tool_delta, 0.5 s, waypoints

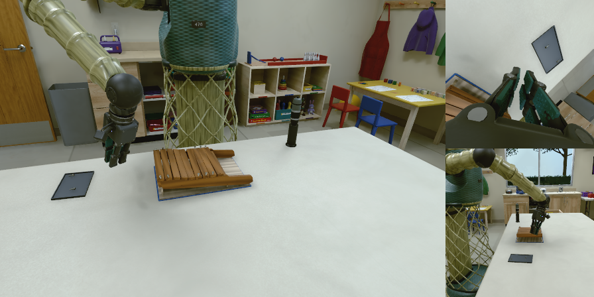R -312 389 706, -32 92 21, -72 -38 59, 12. Base. Camera 517, 1 45 89, 100 -2 0

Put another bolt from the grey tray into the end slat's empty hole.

R568586543507518562500 B500500500
